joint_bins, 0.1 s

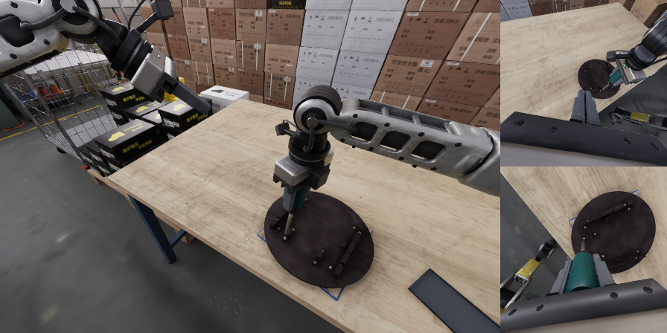R joints 84 20 -82 97 -96 96 28, 423 -27 205, 1 1 -100, 75 -66 0, 36. L joints 101 65 -81 106 -65 64 -21, 477 180 379, 33 -62 -71, -88 -47 0, 0. Torso joints 417. Base. Head 11 40. Camera 124 16 540, 75 15 -64, 19 -98 0

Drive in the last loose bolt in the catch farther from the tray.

128 128 128 128 128 128 128 61 128 128 128 128 128 128 128 12 128 128 128 128 128 128
